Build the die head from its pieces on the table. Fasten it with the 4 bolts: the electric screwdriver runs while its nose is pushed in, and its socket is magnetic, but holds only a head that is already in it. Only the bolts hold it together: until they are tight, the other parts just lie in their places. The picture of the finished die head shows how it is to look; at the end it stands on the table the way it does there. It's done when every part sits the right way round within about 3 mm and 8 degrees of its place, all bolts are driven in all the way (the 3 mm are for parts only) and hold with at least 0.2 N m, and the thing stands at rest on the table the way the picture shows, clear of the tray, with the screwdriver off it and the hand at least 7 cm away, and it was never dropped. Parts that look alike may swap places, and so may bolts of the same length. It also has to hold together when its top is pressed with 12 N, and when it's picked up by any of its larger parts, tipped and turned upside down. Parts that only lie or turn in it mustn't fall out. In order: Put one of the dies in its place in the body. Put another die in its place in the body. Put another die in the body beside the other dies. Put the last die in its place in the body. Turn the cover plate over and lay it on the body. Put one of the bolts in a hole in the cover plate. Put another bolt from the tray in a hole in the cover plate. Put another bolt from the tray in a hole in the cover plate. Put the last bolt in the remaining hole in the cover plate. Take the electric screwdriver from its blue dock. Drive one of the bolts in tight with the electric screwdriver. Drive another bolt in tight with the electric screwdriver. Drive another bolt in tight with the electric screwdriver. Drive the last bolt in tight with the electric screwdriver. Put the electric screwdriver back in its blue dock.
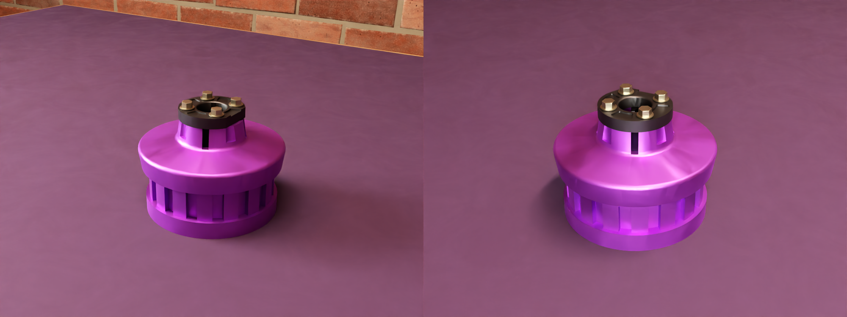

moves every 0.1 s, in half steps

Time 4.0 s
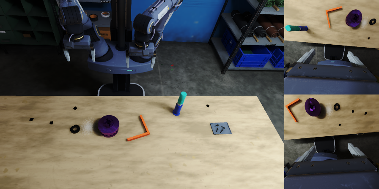C551 R436661431500600500400500494110e403600502 L509662427500600500400500494110e547600495

R500498502 L500498502
hold
hold
hold
L502500502
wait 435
L502498502
L506498503 B500498500
L512498504 B500495500
L514500504 B500492500
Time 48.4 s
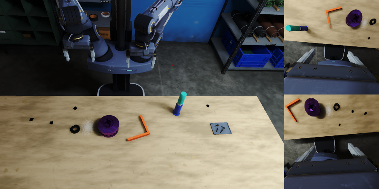C551 R435661431500600500400500494110e402600502 L510662427500600500400500494110e547600496

L518500503 B500490500
R500500502 L522498502 B500488500
L528498502 B500487500
L530498505 B500485500
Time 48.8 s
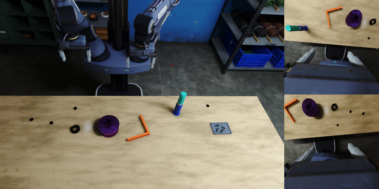C551 R430661431500600500400500494110e398600502 L510662427500600500400500494110e544600497

L530498505 B500485500
L532498505 B500484500
L532498505 B500484500
L534500503 B500483500
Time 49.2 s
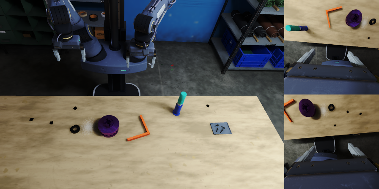C551 R424661430500600500400500494110e392600501 L510662427500600500400500494110e539600499

L530500503 B500484500
L526498504 B500487500
L526498504 B500488500
L520498503 B500490500
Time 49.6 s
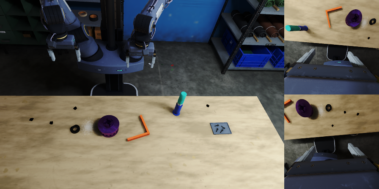C551 R418661430500600500400500494110e386600501 L509662427500600500400500494110e535600501

L516500503 B500492500
L512498502 B500494500
hold
hold
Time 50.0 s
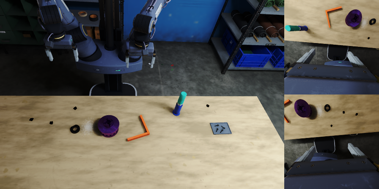C551 R416661430500600500400500494110e383600501 L509662427500600500400500494110e533600501

L502500502
hold
hold
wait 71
L504500503500500500460
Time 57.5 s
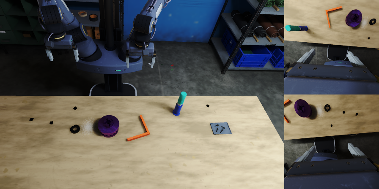C551 R417661430500600500400500494110e383600501 L509662427500600500400500494110e533600501

L514504504500502500460
L530512505500506500460
L552520504500510500500
L572526506500512500500
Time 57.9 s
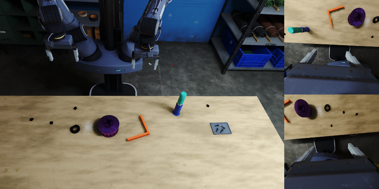C551 R416661430500600500400500494110e383600501 L517665427500600500400500499090e535600503

L590528508500514500460
L602532508500518500460
L604532507498518500470
L607536505498518500500
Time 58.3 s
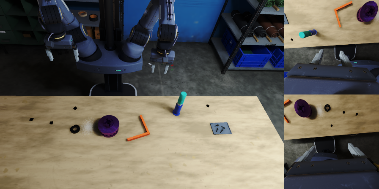C551 R417661430500600500400500494110e383600501 L538672428500600500401500511047e538600505

L603540504500518500500
L603544504500520498500
L603544504500520498500
L602540506498518498500
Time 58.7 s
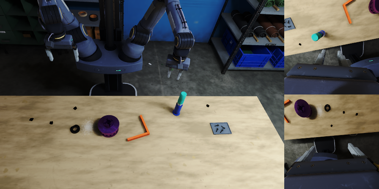C551 R417661430500600500400500494110e383600501 L559681429500600501403500525040e541602503

L606540507498518500500
L606540509500518500500
L602544508500518500500
L598544506500518498500
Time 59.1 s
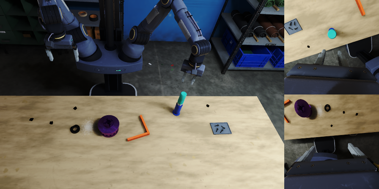C551 R417661430500600500400500494110e383600501 L580690430499600501407499537040e546606497

L597542503498520498500
L599538502498520500500
L601536504498518500500
L604536507500518498500
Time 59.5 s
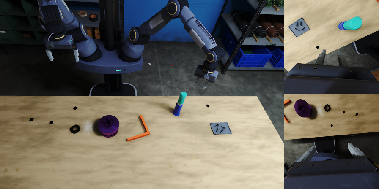C551 R417661430500600500400500494110e383600501 L601698431500600500413499549040e555614490

L604540509500518498500
L598544508498518500500
L588552506498516500500
L568558503500512498500
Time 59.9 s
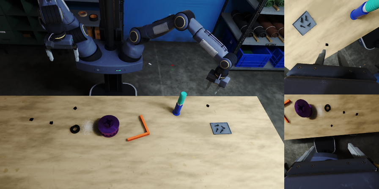C551 R417661430500600500400500494110e383600501 L621708432499600501420499560040e565626484

L547570497500508498500
L529584497498506498500
L512592500
L501590504
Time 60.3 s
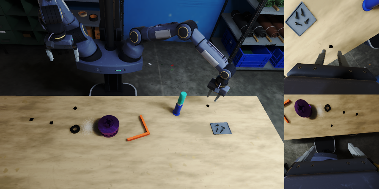C551 R417661430500600500400500494110e383600501 L627726431500600500422500562040e572638480

L497576504
L497558504
L498538500500500500500
L498522500
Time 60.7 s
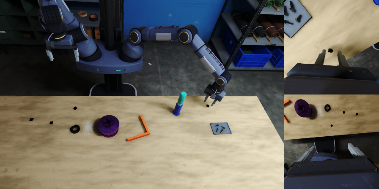C551 R417661430500600500400500494110e383600501 L627738431500600500422500562040e574643478

hold
hold
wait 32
L498498502500500500490
L500502502
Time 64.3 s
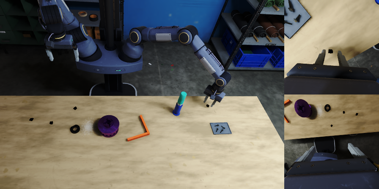C551 R417661430500600500400500494110e383600501 L626738431500600500422500562040e574644477

L500510502
L500518502500502500500
L500526502
L502528502
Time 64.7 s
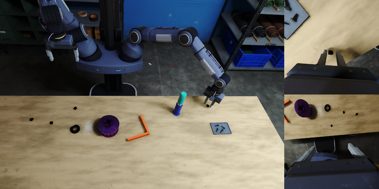C551 R417661430500600500400500494110e383600501 L627742431500600501422499563030e575647477

L504526503
L504518503
L502510502
hold
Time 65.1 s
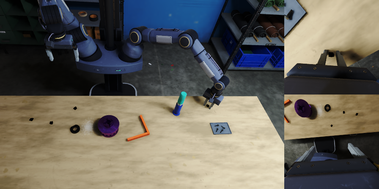C551 R417661430500600500400500494110e383600501 L628746432500600500422500563029e576650476

L500502500
L500502500500502500484
hold
hold
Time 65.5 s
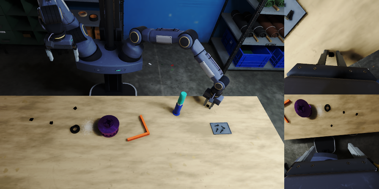C551 R417661430500600500400500494110e383600501 L628746432500600500423500564026e576650476

hold
hold
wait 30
L495494503
L493482503500498500500
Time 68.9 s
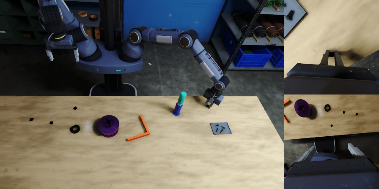C551 R417661430500600500400500494110e383600501 L628746432500600500423500564018e576650476

L490462498500496500500
L485442495500492502500
L473424494499484506500
L458414495501478508500
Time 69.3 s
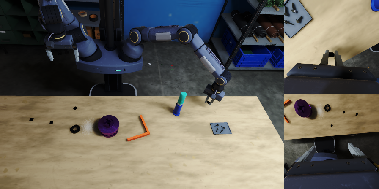C551 R417661430500600500400500494110e383600501 L624734431497600500418498557018e573643478

L445410491500472510500
L435412489502468511500
L433410489502466512500
L435408489504466513500
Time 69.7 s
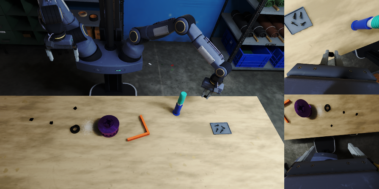C551 R417661430500600500400500494110e383600501 L611716428490600500408491537018e567631480

L435406490504466513500
L435410489504466513500
L435418489504466513500
R500500502500500500460 L429420487506464513500
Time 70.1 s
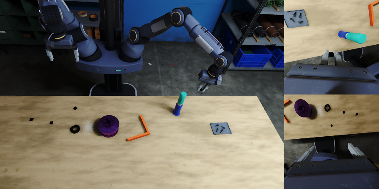C551 R417661430500600500400500494110e383600501 L598698426482598499402482513018e560621483

R506504499500500498460 L423430486508462515500
R517510497499500494460 L415440484510458516500
R536520492500500486500 L408462483511454518500
R553530486501500480500 L398480481515450521500
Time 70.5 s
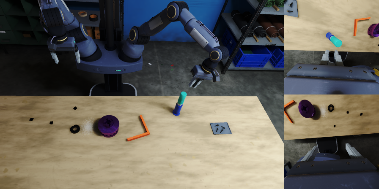C551 R422664428506600500400506494087e384600499 L580688422471596498406471481018e554616485

R570540479502500476460 L392488481517446521500
R583546477501500472460 L392490481519444521500
R589550478501500470460 L390490480521444522500
R591552478501500468460 L386496480525444522500
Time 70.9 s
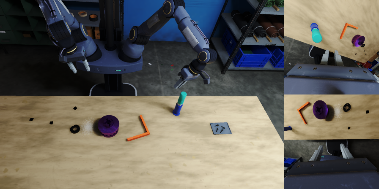C551 R439674423525597502403525494052e386601490 L558687417458591498426465443018e549612486

R585554477501500468461 L390504478525448522500
R585558475501500468500 L392512479527448523500
R587556474501500468500 L398524479527452521500
R592554470501500468500 L398534481527454521500
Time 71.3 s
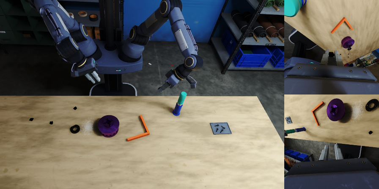C551 R457685418545589503411546495020e388606478 L537690413446584498456470415018e544611483

R594552473501500468500 L401542484527456521500
R595552475499502467500 L403544488529456521500
R589550476499502471500 L407546487529460519500
R587550478500500474500 L405548485530462517500
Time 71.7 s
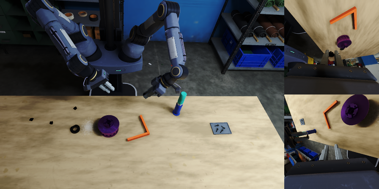C551 R476696412563578504422563495020e391614463 L517700409436576497487485402018e541613478

R578548484502500478500 L409550483528468517500
R568546491501500484500 L417552489522474514500
R553538496498500489500 L434548493515482508500
R542534501 L448544498509490506500
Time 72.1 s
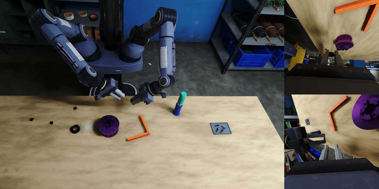C551 R489705410570571504429570496020e395624452 L501711407430571496505499400018e538617469

R528526502 L465534501
R516518503 L481526503
R506508501 L491512503
hold
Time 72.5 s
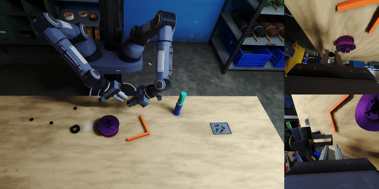C551 R493709410570571504429571495020e398627449 L497715407429571496505500400018e537620466

L500498502
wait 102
R500498502500500500493
R500500502500502500500
R504502503502504502500
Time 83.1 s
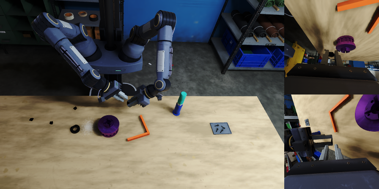C551 R493709410570571503429570496014e398627449 L497715407429571496505500400018e537620466

R508506503502506502500
R510510502502506502500
R510512502503506505500
R510512502501506504500
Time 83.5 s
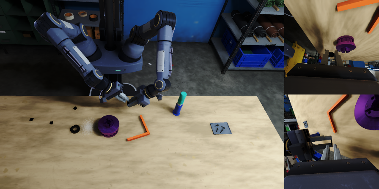C551 R495711410569573502427569500013e401626449 L497715407429571496505500400018e537620466

R508510503502504502500
R504508503
hold
hold
R500498502498500500487
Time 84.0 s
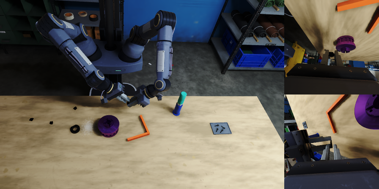C551 R496713410568573501427568502013e403627449 L497715407429571496505500400018e537620466

hold
R500498502500500500500
hold
hold
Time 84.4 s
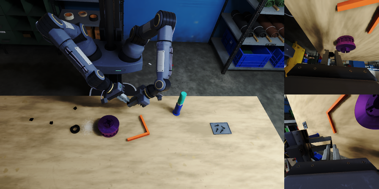C551 R496713410568573501427568502005e403627449 L498715407429571496505500400018e537620466

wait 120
R500498502500500500514
R500498502500500500506
hold
hold
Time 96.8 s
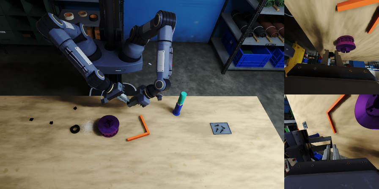C551 R496713410568573501427568502015e403627449 L498715407429571496505500400018e537620466

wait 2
R500500502
hold
R502500502
hold
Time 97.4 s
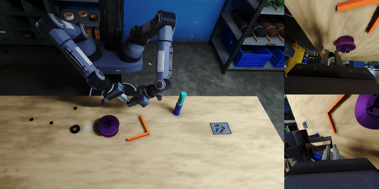C551 R496713410568573501427568502009e403627448 L498715407430571496505500400018e537620466

R500500500500500500491 L498498502
hold
hold
hold
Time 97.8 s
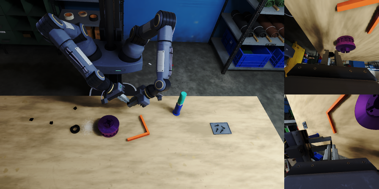C551 R496713410568573501427568502004e403627448 L498715407430571496505500400018e537620466

hold
R502500502
hold
hold
hold
R500500502
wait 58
L498498502500500500514
hold
hold
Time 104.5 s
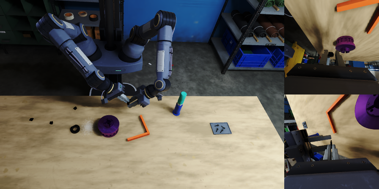C551 R496713410568573502427568502004e403627448 L498716406430571496505500400031e537620466

hold
hold
L503492505
L513484506
R496496499500502502500 L530472505498502500500
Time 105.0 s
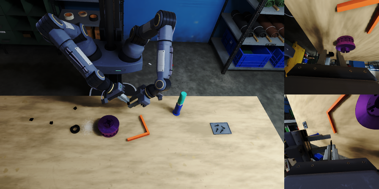C551 R496713410569573502427569502004e403627448 L499715407430571496505500400032e537620467

R488492498501504504500 L544460505494504499500
R483484495509510509500 L553460513482510497500
R475484492516520517500 L553466525470518495500
R472488487522530524500 L545480534459526493500
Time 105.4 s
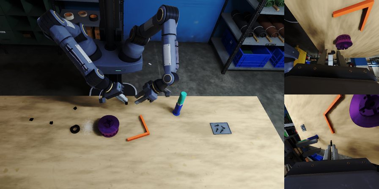C551 R493711409564577501423563511004e406623451 L508707409431572493498488401032e541615474

R466494482529542533500 L539492537447534489500
R465498478530550539500 L534502540439540486500
R465502480528556541500 L532504540438542484500
R463504480524558540500 L532506542438542482500
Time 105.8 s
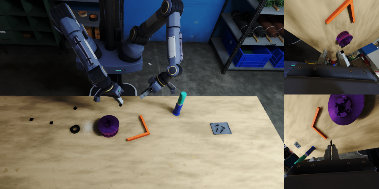C551 R487710405543591500421537548004e419617457 L516707417434572481471452417032e547611485

R463502478522560542500 L532506542438542480500
R465504480516560541500 L526506537444538481500
R466506482512562540500 L523504534451534480500
R470516485507554534500 L516502527462526484500
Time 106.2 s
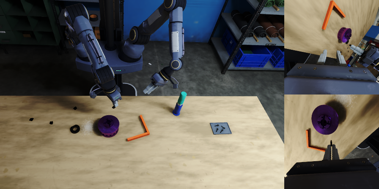C551 R479711400515599500443509581004e434618461 L522708424437571470445431452032e551609495

R474526488504544527500 L509502520474518488500
R481536491501530518500 L502502511485510494500
R491538492500518512500
R496534497
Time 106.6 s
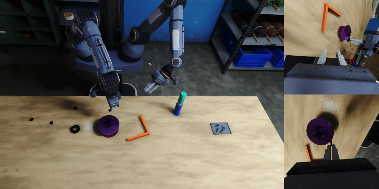C551 R476718398500600500463500593004e443624460 L523709426438571466438429467032e551608498

R498524500
R498514502 L500498502
hold
hold
